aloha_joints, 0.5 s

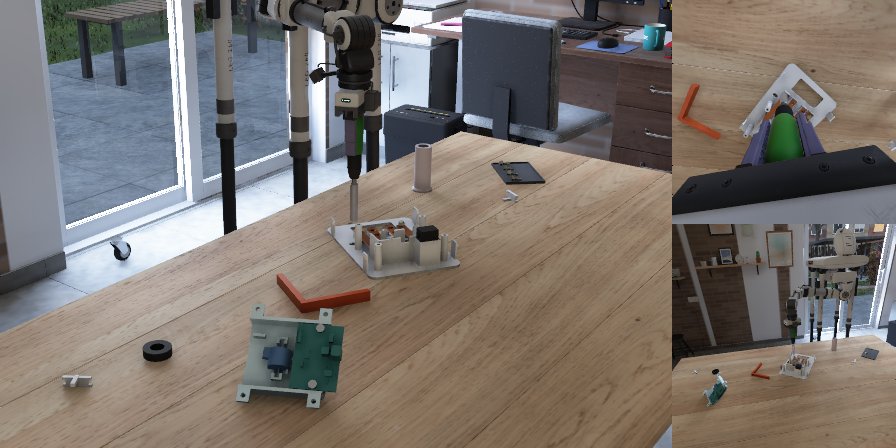R joints 96 98 -95 76 99 -87 139, 563 -517 204, 0 0 -100, -35 94 0, 35. Torso joints 671. Base. Camera 1671 -1985 779, -57 73 -37, 79 62 0
[1.678, 1.716, -1.660, 1.333, 1.733, -1.517, 2.429, 0.31, 0.671, 0.000, 0.000, 0.000]

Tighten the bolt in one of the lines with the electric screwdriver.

[1.661, 1.708, -1.659, 1.330, 1.724, -1.507, 2.444, 0.22, 0.671, 0.000, 0.000, 0.000]
